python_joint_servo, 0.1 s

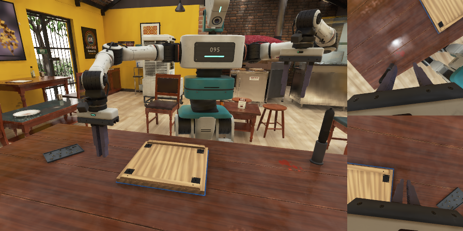R joints 89 55 -107 63 -82 74 21, 533 -470 97, 0 0 -100, -25 -97 0, 11. L joints 104 54 -87 107 -78 101 14, 431 251 295, 1 -1 -100, -65 -76 0, 56. Torso joints 379. Base. Camera 1149 -231 440, -95 3 -31, 3 100 1
right.servo_j([1.555, 0.956, -1.865, 1.092, -1.435, 1.294, 0.366])
right.gripper.move(0.011)
left.servo_j([1.807, 0.942, -1.512, 1.863, -1.359, 1.762, 0.241])
left.gripper.move(0.056)
torso.move(0.379)
base.move(0.000, 0.000, 0.000)

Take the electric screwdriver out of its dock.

right.servo_j([1.556, 0.956, -1.865, 1.093, -1.437, 1.294, 0.368])
left.servo_j([1.781, 1.033, -1.511, 1.821, -1.406, 1.773, 0.050])
